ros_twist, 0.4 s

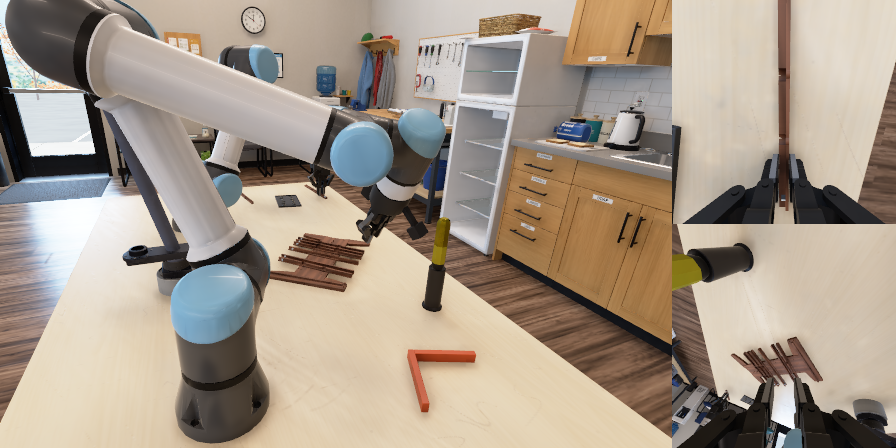R 403 -272 210, 4 55 -83, -91 -33 -26, 22. L 615 620 26, 0 0 -100, 99 11 0, 10. Camera 39 -926 521, 36 85 -37, 92 -38 3

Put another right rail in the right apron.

right_twist: {linear: {x: 0.013, y: 0.033, z: -0.002}, angular: {x: 0.00, y: 0.13, z: -0.02}}
right_gripper: {position: 0.022}
left_twist: {linear: {x: 0.000, y: -0.002, z: 0.034}, angular: {x: 0.00, y: 0.00, z: 0.00}}
left_gripper: {position: 0.000}
